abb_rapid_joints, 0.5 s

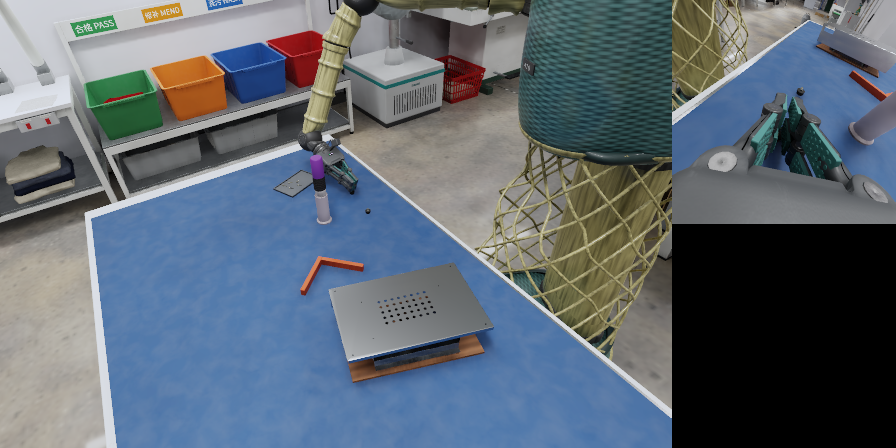R joints 95 23 15 78 24 -74 25, 650 -180 45, -52 76 -38, 83 56 -1, 6. Torso joints 763. Base. Camera 724 1043 831, -1 -79 -61, -99 8 -9
MoveAbsJ [95.3,22.8,15.2,77.6,23.7,-74.5,25.3], vmax, fine, tool0;
g_MoveTo 6.0;
Set_torso [762.8];
Set_base [0.0,0.0,0.0];

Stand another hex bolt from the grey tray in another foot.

MoveAbsJ [94.0,23.6,16.8,76.7,22.1,-74.2,26.1], vmax, fine, tool0;
g_MoveTo 0.0;
Set_torso [769.3];
